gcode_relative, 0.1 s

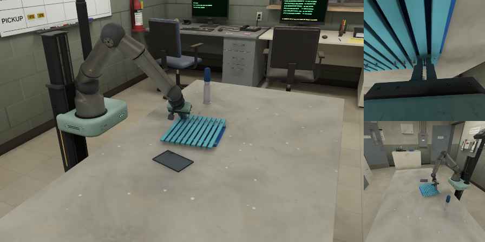R 475 196 39, -7 60 -79, -99 -12 -1, 8. Base. Camera 1154 -1168 725, -41 81 -42, 90 44 -2

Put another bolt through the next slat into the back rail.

G91 G1 X0.0 Y0.0 Z0.0 A-0.2 B0.0 C0.0 S21.0
